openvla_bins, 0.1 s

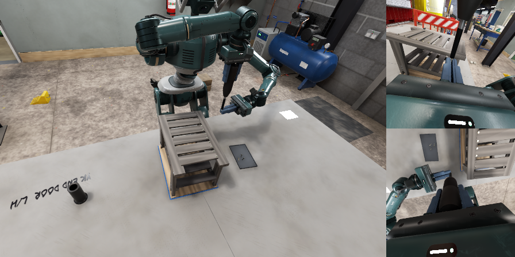R 146 -200 728, -10 72 68, -90 22 -37, 37. L 139 -81 845, -91 31 -28, -42 -65 63, 2. Base. Camera 735, 10 -72 -69

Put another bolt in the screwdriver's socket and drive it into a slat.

128 128 128 128 128 128 1 128 128 128 128 128 128 0 128 128 128
